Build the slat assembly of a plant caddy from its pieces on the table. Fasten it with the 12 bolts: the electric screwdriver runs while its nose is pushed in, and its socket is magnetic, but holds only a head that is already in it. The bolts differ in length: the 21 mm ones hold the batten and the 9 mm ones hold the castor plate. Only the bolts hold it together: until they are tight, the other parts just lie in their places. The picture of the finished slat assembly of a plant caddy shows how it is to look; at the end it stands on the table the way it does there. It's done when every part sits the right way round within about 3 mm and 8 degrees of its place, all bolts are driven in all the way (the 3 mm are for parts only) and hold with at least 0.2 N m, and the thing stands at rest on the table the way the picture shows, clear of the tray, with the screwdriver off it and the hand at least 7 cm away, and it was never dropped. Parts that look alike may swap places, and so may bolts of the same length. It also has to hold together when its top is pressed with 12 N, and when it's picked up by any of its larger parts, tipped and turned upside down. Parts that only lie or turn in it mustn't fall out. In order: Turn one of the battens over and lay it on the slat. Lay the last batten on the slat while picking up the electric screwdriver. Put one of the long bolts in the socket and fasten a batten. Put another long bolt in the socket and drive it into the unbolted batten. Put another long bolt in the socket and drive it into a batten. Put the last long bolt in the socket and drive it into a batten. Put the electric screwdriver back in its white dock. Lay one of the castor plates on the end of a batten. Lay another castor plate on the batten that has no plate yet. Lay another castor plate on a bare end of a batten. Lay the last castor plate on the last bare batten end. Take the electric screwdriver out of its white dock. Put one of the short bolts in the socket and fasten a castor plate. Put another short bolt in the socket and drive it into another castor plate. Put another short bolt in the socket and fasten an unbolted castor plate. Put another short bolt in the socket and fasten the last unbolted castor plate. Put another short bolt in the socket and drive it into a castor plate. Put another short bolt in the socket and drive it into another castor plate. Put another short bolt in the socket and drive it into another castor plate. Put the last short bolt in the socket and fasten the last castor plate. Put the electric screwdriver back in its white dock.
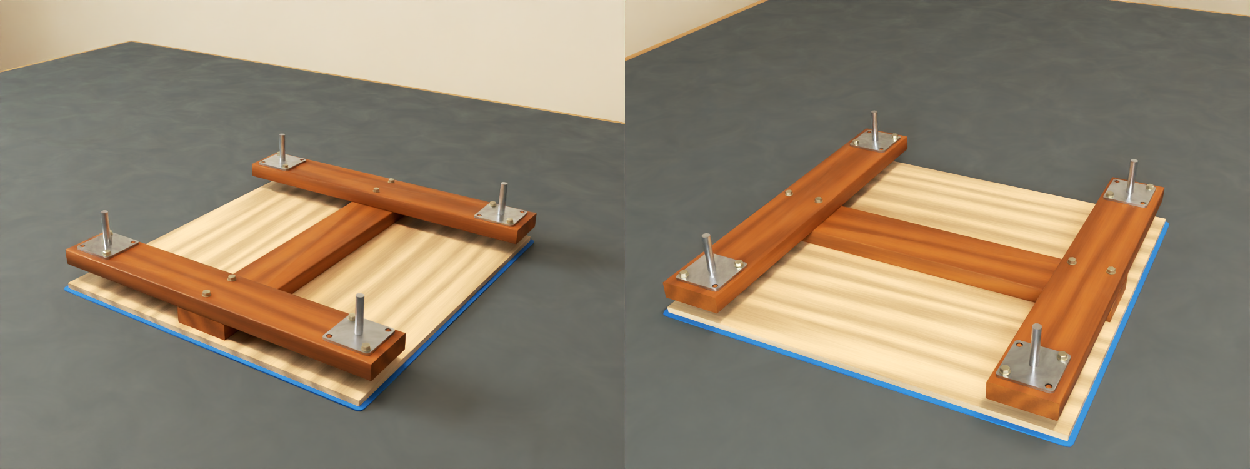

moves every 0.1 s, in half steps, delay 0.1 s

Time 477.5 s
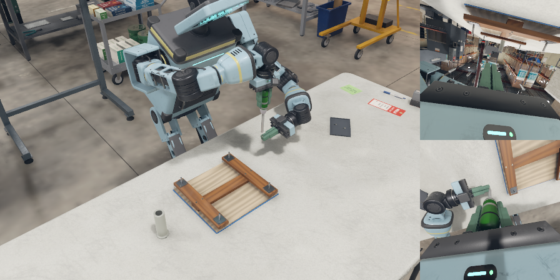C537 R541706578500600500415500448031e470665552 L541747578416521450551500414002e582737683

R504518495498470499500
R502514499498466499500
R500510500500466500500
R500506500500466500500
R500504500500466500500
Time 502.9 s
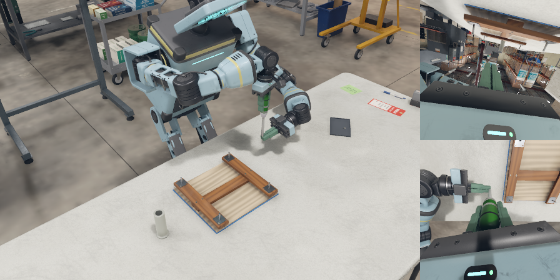C537 R541710578500600500433500426031e470669552 L541747578416521450551500414002e579739683

R500502500500580500500
R500502500501580498500
R500500500501580498500
R500498500500578500500
R499500502500580500500
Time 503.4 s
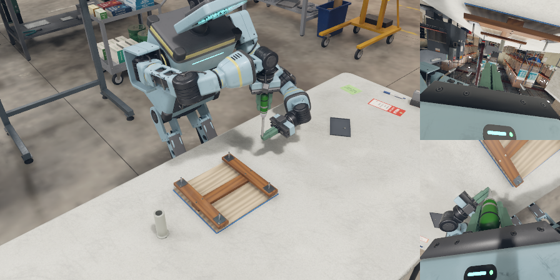C537 R541710578500600500400500493031e470668552 L541747578416521450551500414001e579739683

R499502502500570500500
R500502500500540500500
R500502500500506500500
R500502500500478500500 L500498500
R500502500500466500500
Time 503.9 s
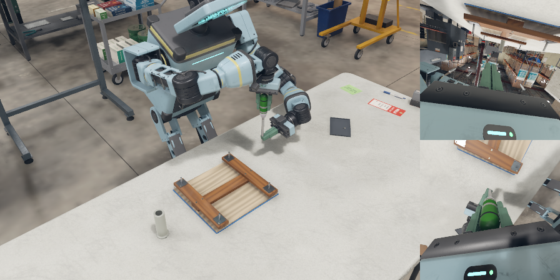C537 R541710578500600500404500529031e470668552 L541747578416521450551500414001e579739683

R500502500500478500500
hold
hold
hold
Re502518499
R500500500
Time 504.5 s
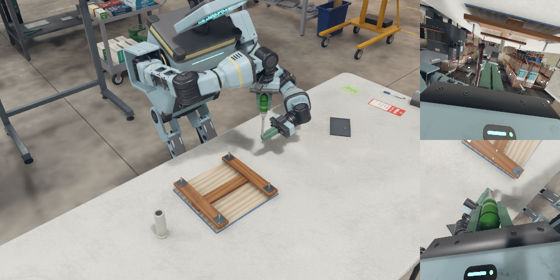C537 R541710578500600500401500516031e470668552 L541747578416521450551500414002e579739683

R500500500
hold
L500500500500500500514
L500500500500500500506
R500498500
